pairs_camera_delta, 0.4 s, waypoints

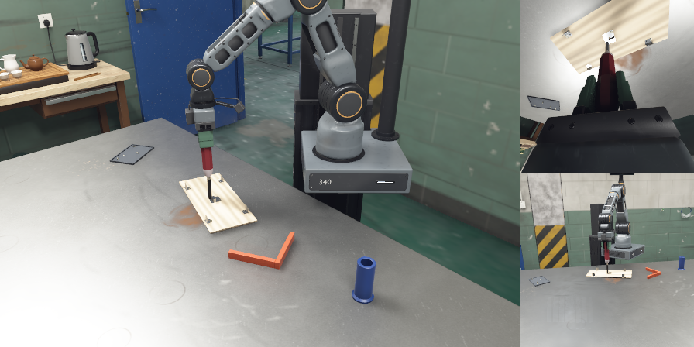R -153 -93 1288, 2 89 45, 20 44 -88, 28. Base. Camera 1477, -2 -88 -47

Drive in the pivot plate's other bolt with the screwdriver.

position x=-13 y=-11 z=+23 rotation rx=-7.9 ry=+1.6 rz=-3.0 grip=-28 | base forward=+0 left=+0 turn_left=+0.0
